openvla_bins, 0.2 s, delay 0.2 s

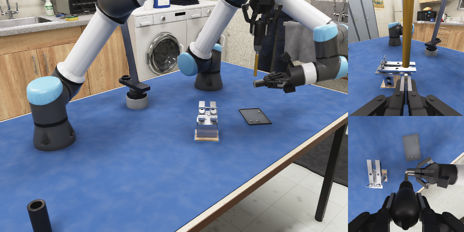R 294 -302 1080, 2 90 44, 100 1 -6, 35. L 320 -121 1164, -97 18 15, 6 -44 90, 2. Camera 592, -1 -90 -44

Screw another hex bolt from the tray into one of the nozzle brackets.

128 133 130 128 128 128 0 128 128 128 128 128 128 2
